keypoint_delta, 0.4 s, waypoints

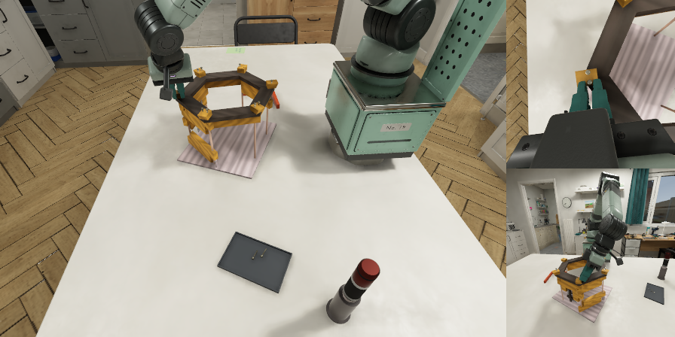R -209 368 652, -12 87 47, 97 1 24, 10. Camera 584, -1 72 70, 100 1 0

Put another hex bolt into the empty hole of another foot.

R510452479498502493496500499
